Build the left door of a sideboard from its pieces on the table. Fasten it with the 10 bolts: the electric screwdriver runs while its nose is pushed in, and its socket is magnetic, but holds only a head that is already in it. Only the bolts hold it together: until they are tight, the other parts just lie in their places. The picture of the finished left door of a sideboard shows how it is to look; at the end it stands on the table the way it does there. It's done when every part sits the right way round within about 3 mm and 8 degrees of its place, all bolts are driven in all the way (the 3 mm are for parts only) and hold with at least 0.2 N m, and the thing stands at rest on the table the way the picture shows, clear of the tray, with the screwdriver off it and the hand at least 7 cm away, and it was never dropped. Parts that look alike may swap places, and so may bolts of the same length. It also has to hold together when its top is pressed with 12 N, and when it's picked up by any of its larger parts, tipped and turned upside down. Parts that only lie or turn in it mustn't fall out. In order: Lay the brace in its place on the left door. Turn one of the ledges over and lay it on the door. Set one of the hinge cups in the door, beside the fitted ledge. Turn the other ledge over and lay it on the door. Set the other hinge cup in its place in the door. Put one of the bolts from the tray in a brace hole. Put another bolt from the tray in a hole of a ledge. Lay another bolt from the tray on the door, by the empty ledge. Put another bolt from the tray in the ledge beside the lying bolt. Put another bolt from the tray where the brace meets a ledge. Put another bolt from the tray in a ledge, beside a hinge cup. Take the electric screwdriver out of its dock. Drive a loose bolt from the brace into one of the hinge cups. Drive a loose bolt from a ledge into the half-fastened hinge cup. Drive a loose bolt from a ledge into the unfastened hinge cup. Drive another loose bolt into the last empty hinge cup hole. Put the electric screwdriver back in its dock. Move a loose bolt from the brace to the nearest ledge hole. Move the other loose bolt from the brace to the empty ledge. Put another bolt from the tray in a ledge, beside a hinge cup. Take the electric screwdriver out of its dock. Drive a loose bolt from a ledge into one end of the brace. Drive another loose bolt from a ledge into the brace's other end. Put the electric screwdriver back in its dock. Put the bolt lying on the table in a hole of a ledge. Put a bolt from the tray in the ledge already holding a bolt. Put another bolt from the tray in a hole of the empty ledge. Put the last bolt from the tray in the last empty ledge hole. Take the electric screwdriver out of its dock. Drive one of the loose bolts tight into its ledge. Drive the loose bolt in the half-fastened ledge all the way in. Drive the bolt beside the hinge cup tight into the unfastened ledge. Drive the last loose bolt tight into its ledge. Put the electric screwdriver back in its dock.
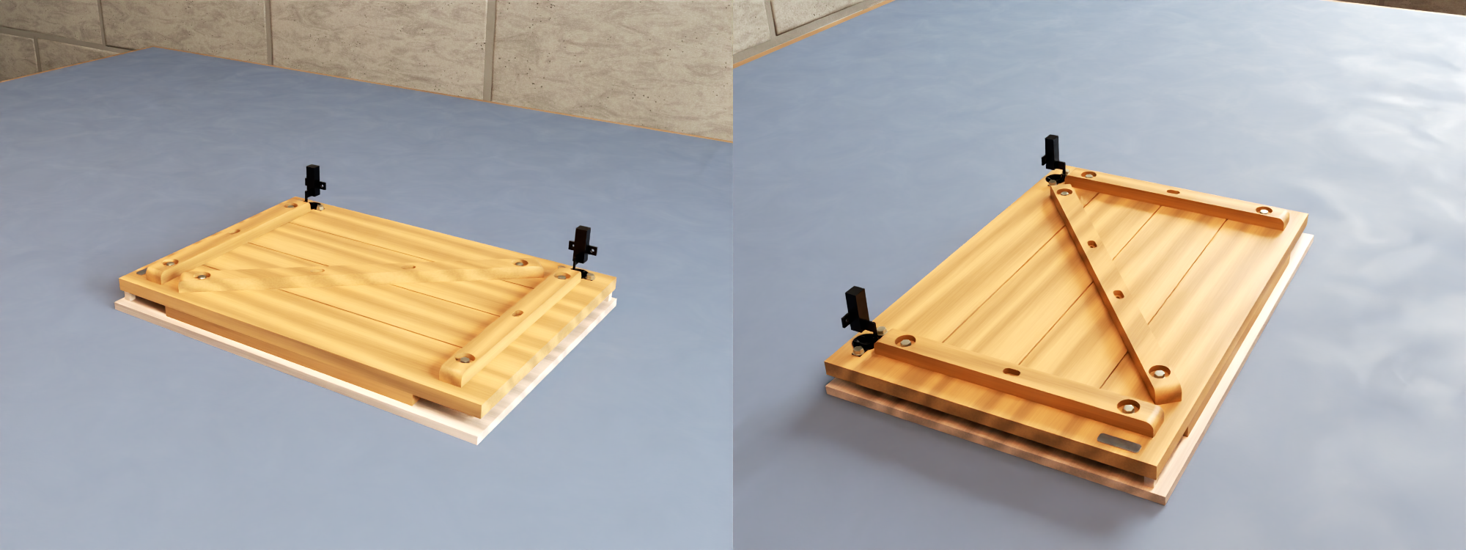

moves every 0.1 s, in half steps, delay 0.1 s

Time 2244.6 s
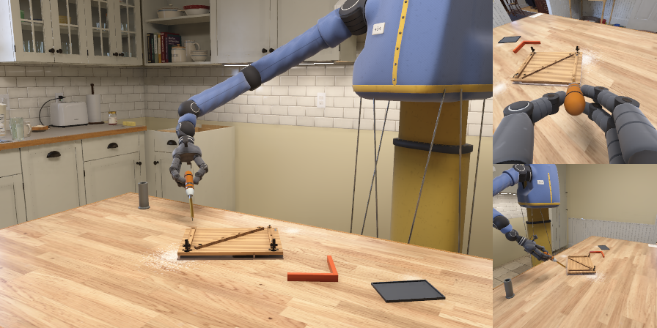C511 R449588645513561422401512493018t500475675i515519677m485513676e508494788

hold
hold
hold
hold
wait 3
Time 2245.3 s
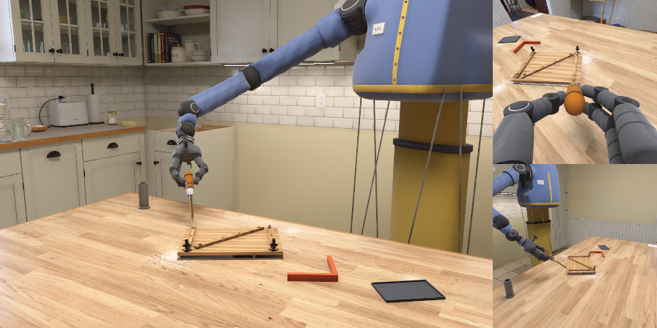C511 R449588645513561422401512493018t500475675i515519677m485513676e508494788

hold
hold
hold
hold
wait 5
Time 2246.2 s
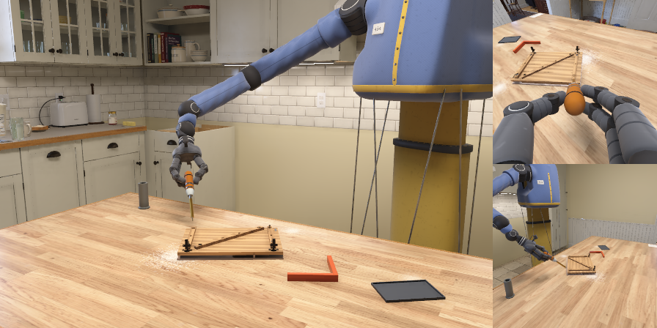C511 R449588645513561422401512493018t500475675i515519677m485513676e508494788

hold
hold
hold
hold
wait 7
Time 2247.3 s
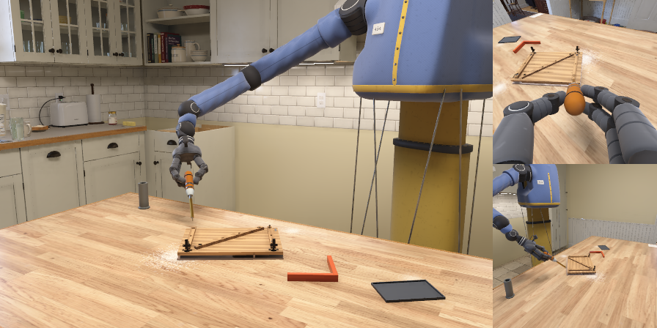C511 R449588645513561422401512493018t500475675i515519677m485513676e508494788

hold
hold
hold
hold
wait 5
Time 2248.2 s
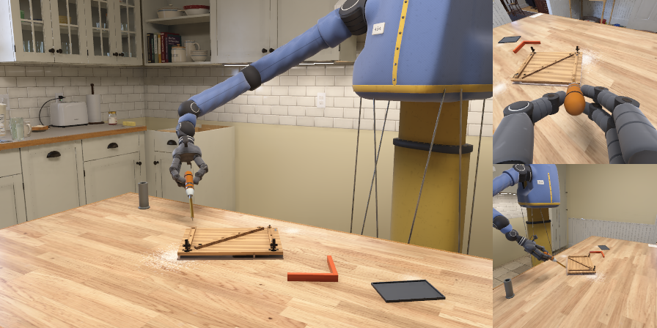C511 R449588645513561422401512493018t500475675i515519677m485513676e508494788

hold
hold
hold
hold
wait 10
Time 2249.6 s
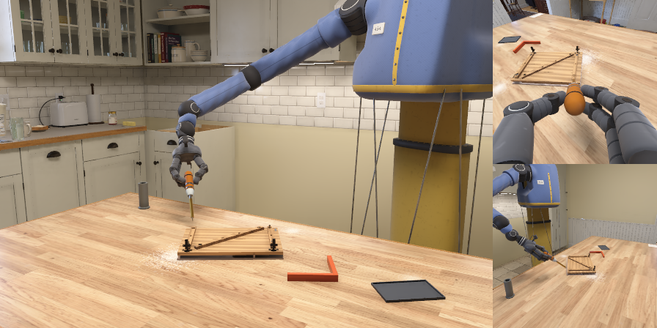C511 R449588645513561422401512493018t500475675i515519677m485513676e508494788

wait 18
Ri500475488
hold
hold
hold
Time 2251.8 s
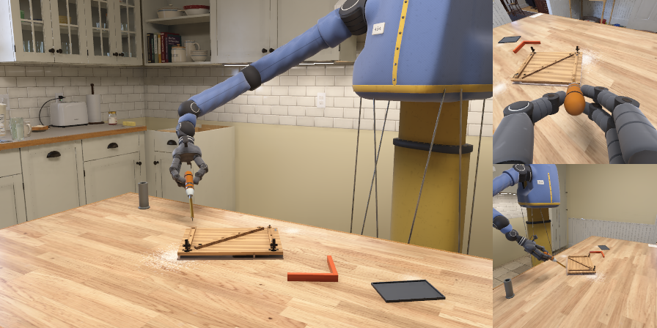C511 R449588645513561422401512493018t500475675i515519677m485513676e508494788

hold
hold
hold
hold
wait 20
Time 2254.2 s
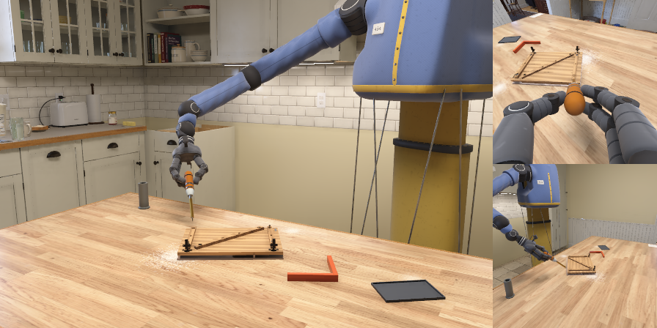C511 R449588645513561422401512493018t500475675i515519677m485513676e508494788

hold
hold
hold
hold
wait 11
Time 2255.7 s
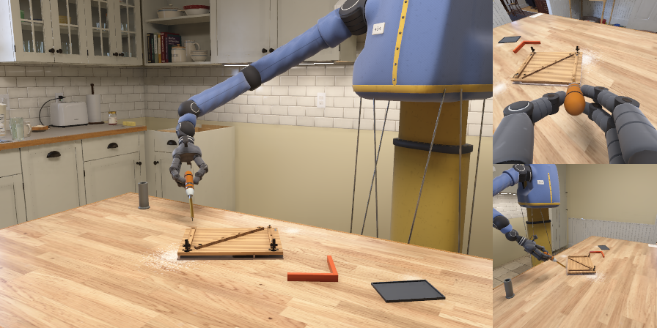C511 R449588645513561422401512493018t500475675i515519677m485513676e508494788

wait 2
R502492497502498504500
R504484488507496508500
R507474475514492511500
R514462457523486519500
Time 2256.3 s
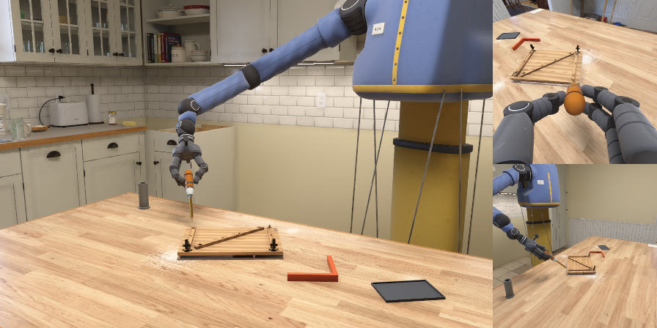C511 R449586643512564424401508491018t500475675i515519677m485513676e507493787

R516454444530480524500
R518448433534474527500
R520448424539470528500
R519454425541470525500
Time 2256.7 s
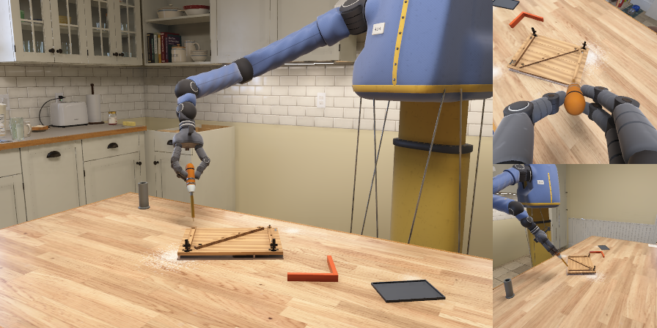C511 R452578631510581443403494475018t500475675i515519677m485513676e498486775

R515462433539472521500
R511472450530478516500
R510482465520484511500
R507500478512492504500
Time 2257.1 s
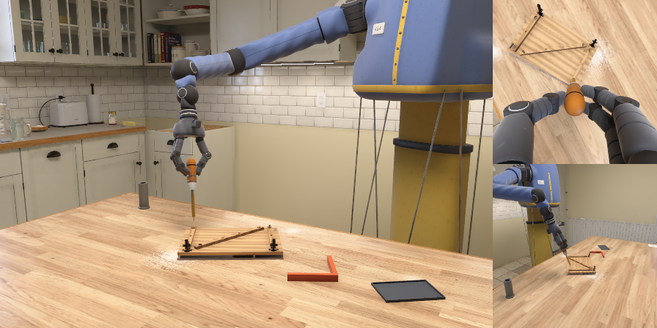C511 R454572619506594465411489455018t500475675i515519677m485513676e489477750

R506512487
R505510494
hold
R503496500
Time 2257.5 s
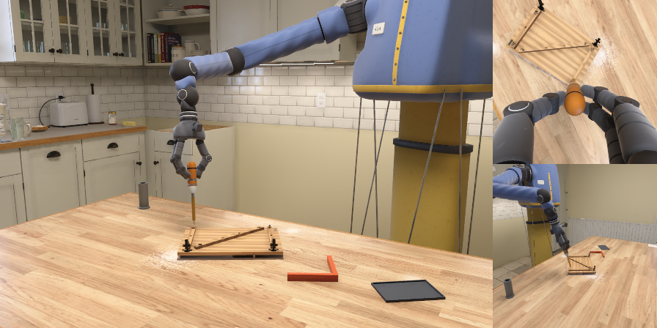C511 R455574616506595469412490453018t500475675i515519677m485513676e488477743

hold
hold
hold
hold
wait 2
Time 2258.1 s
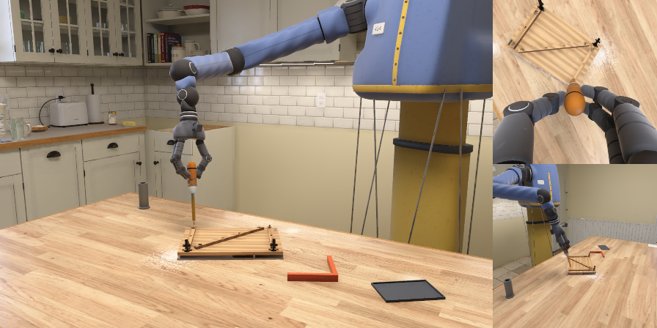C511 R455574616505595469412490453018t500475675i515519677m485513676e487477743

hold
hold
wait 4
Rm500495499
hold
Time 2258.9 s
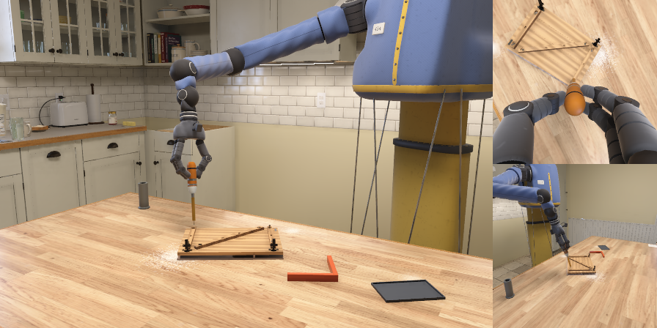C511 R454574616505595469412490453018t500475675i515519677m485513676e487477743

Rm500495498
hold
hold
hold
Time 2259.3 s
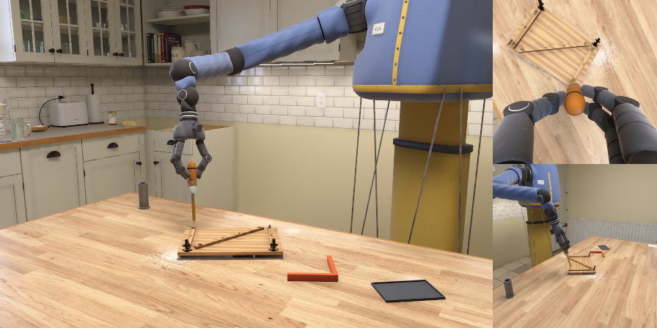C511 R454574616505595469412490453018t500475675i515519677m485513676e487477743

hold
hold
hold
hold
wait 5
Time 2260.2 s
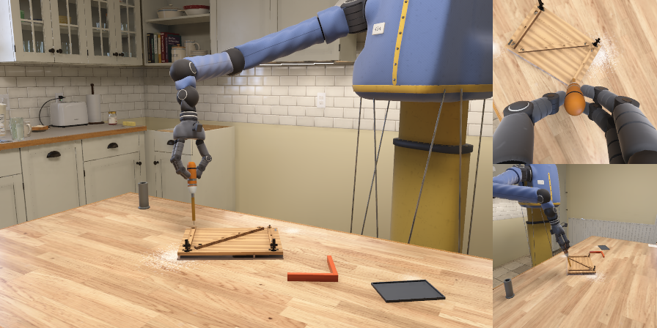C511 R454574616505595469412490453018t500475675i515519677m485513676e487477743

hold
hold
hold
hold
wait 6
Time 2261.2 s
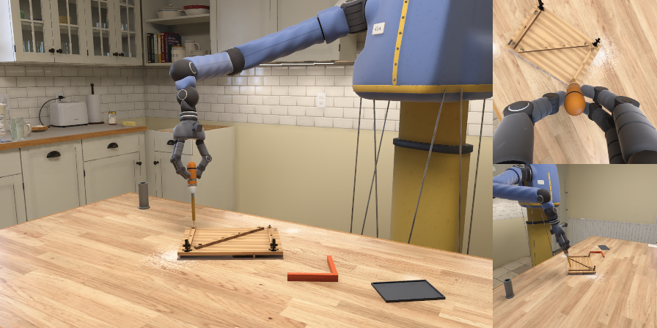C511 R454574616505595469412490453018t500475675i515519677m485513676e487477743

hold
hold
hold
hold
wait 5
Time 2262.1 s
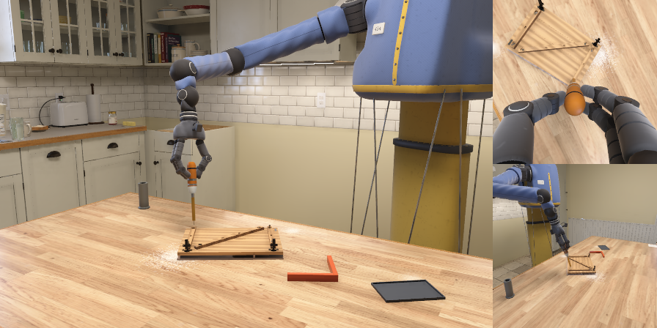C511 R454574616505595469412490453018t500475675i515519677m485513676e487477743

hold
hold
hold
hold
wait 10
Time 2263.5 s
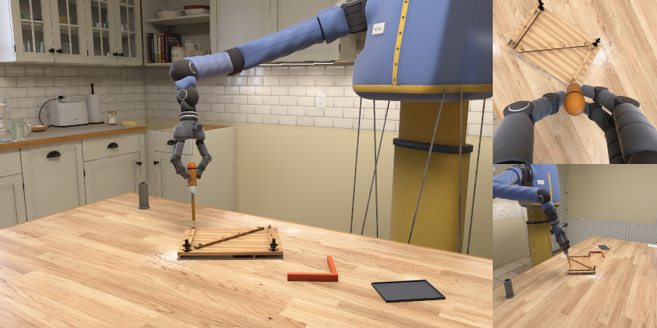C511 R454574616505595469412490453018t500475675i515519677m485513676e487477743

hold
hold
hold
hold
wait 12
